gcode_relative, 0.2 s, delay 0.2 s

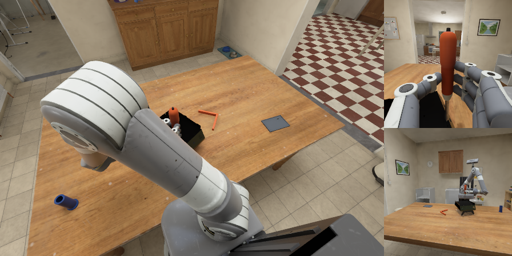R 380 31 295, 1 -100 3, -100 -1 -3, 22, tips 0 -24 175, 30 21 178, 0 21 178, -30 22 177. Base. Camera 9 125 776, 56 -26 -79, -42 -91 0

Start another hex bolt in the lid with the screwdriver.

G91 G1 X-0.2 Y-0.6 Z-0.8 A0.0 B0.0 C0.0 S7.3
